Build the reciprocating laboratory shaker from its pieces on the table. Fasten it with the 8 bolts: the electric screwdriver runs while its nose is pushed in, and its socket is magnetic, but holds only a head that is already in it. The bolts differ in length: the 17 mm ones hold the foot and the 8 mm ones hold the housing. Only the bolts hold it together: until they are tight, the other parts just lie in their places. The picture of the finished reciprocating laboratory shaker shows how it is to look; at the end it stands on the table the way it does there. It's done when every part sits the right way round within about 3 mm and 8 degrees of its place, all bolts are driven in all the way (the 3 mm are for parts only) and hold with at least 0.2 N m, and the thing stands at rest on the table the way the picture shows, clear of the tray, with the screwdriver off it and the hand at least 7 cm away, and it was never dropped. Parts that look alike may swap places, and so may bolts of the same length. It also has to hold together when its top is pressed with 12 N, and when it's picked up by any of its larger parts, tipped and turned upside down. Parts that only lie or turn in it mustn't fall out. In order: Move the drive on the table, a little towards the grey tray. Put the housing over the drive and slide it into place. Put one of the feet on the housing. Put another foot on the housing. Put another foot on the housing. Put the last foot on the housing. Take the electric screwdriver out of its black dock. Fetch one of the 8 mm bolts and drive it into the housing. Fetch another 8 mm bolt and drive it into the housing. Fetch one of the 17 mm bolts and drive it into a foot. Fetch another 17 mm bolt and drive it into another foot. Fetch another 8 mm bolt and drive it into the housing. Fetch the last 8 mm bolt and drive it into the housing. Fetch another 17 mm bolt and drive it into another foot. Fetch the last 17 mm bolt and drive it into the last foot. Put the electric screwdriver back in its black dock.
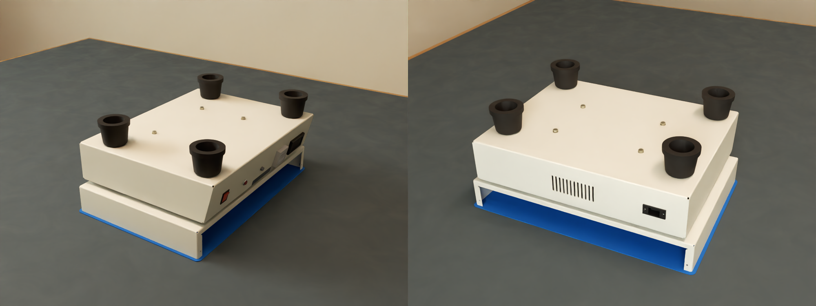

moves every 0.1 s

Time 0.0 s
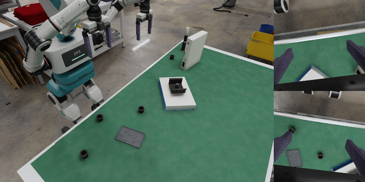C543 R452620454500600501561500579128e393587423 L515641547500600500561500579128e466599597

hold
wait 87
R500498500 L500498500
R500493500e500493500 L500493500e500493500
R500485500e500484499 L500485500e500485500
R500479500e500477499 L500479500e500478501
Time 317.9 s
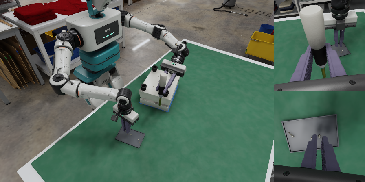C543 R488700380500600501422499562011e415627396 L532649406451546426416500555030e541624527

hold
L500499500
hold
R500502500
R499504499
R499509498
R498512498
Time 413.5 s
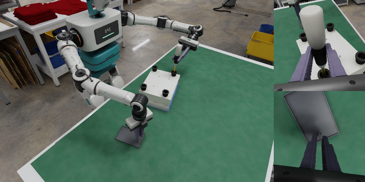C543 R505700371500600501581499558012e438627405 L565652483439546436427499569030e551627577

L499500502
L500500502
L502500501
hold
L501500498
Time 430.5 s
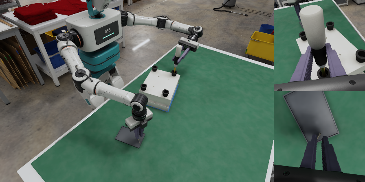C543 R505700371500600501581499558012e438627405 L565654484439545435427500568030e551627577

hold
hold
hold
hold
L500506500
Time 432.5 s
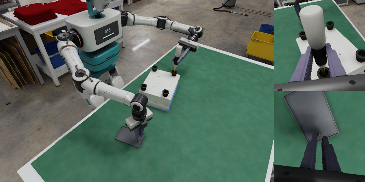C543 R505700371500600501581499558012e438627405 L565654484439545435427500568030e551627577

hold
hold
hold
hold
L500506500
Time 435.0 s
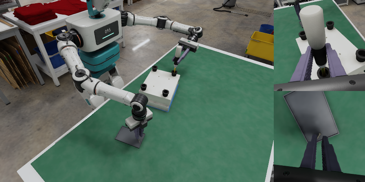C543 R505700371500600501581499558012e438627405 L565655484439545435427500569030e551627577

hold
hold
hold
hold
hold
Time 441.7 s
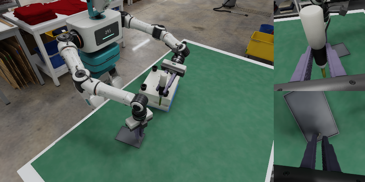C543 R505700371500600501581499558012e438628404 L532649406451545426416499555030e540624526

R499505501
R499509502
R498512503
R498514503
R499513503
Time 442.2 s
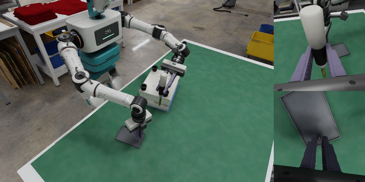C543 R504705372500600501582500558012e437630404 L532649406451545426416499555030e540624526

R499511503
R499509501
R500506500
R500504500
R500503500
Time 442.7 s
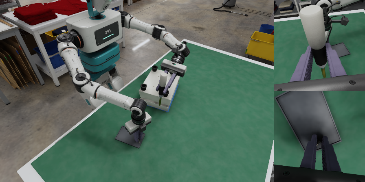C543 R504710373500600501581499558012e437632405 L532649406451545426416499555030e540624526

R500502500
R500501500
hold
R499500500500500500497
hold
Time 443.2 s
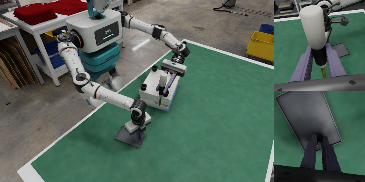C543 R504710373500600501581500558012e437633405 L532649406451545426416499555030e540624526

R500500500500500500508
hold
hold
R500500500500500500497
hold
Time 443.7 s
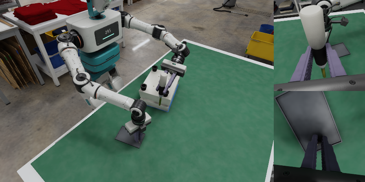C543 R504710373500600501581500558010e437633405 L532649406451545426416499555030e540624526

hold
hold
hold
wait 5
R500498500
R500495500
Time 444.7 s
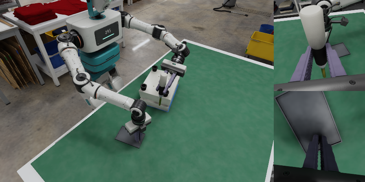C543 R504710373500600501581500558006e437633405 L532649406451545426416499555030e540624526

R497494501
R494494502
R492497502
R493502501
R495506501
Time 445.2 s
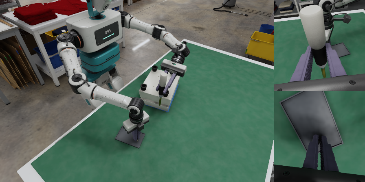C543 R501708374500600501581500558006e433632403 L532649406451545426416499555030e540624526

R498506501
R500504500
hold
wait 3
R500500500500500500507
hold
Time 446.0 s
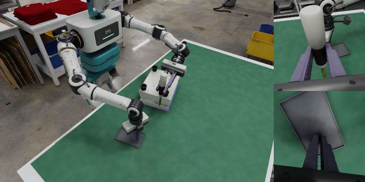C543 R501710374500600501581500558006e433633403 L532649406451545426416499555030e540624526

hold
hold
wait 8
R500499500
R500497500
R500493500500501500500
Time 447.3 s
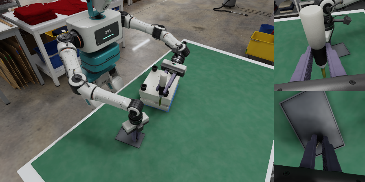C543 R501710374500600501581500558013e433633403 L532649406451545426416499555030e540624526

R501490498500503500497
R502487495499507500500
R503485493499512500500
R503486490499516500506
R503490490499518500500
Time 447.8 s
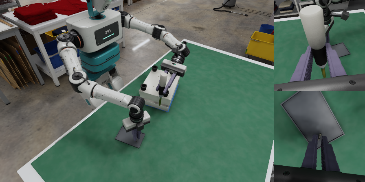C543 R502703370500600500590500543009e435629403 L532649406451545426416499555030e540624526

R503494493499515499500
R502497496499510499500
R500499498500506499500
R500499499500502500500
hold
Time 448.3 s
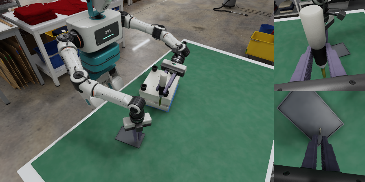C543 R503701368501600499597500526009e436629404 L532649406451545426416499555030e540624526

R500500500
hold
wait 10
R500501501
R500503501500499500500
R499506501500498500500
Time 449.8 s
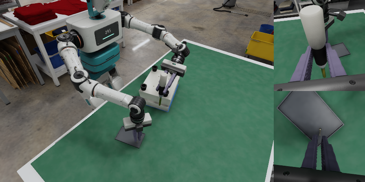C543 R503702368501600499596500527009e436629404 L532649406451545426416499555030e540624526

R499510502500498500500
R499513502500497500500
R500514501500497500500
R500513501500498500500
R500509500
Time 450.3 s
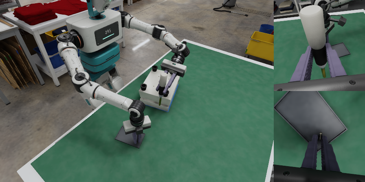C543 R502709369500600499595500531009e436632404 L532649406451545426416499555030e540624526

R501506499
hold
R501502500
R500501500500499500491
hold
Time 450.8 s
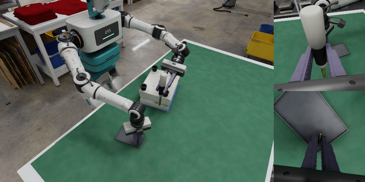C543 R503710369500600499595500532009e437633405 L532649406451545426416499555030e540624526

hold
hold
hold
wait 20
R500499500
R500495500
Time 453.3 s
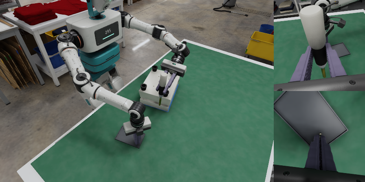C543 R503710369500600499595500532002e437632405 L532649406451545426416499555030e540624526

R500490501500500499500
R499487507504501497500
R499486515509501494500
R500488524514502490500
R500490531520503486500
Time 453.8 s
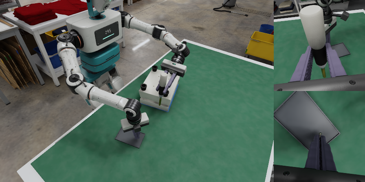C543 R503704375510599511595487530002e429632401 L532649406451545426416499555030e540624526

R502491534525505484500
R506492535527508484500
R511491532528510485500
R514489527528512485500
R517489522528515487500
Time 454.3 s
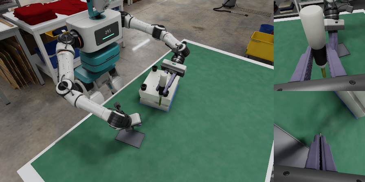C543 R507699393542575551588452499002e417641400 L532649406451545426416499555030e540624527

R519488518527517490500
R522488516527517492500
R524488513527518493500
R526489511526520495500
R527489509526521498500
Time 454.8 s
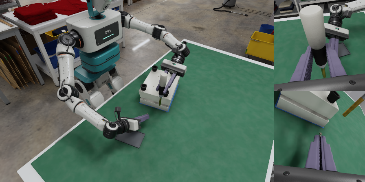C543 R520692401571537560570455445002e413653404 L532649406451545426416499555030e540624526

R528489509526521500500
R528491510525521501500
R525493509523519502500
R521494508520517502500
R516496507514513502500
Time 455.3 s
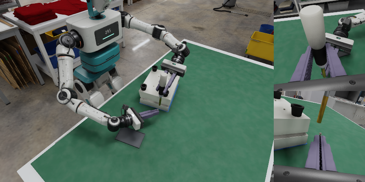C543 R534687405590516542543492410002e407663410 L532649406451545426416499555030e540624526

R510498506509508502500
R505499503505504501500
hold
hold
hold
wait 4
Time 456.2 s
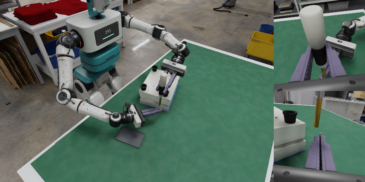C543 R537687407592514536536501407002e406665411 L532649406451545426416499555030e540624526

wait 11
R500500501500500500509
R499499502
R498498503
R497496504
R497495505
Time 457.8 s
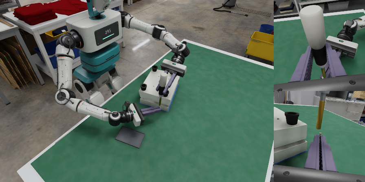C543 R536685408592514536536500407002e405664411 L532649406451545426416499555030e540624526

R496494504
R497493503500499500509
R498492502
R499491501
R500491500
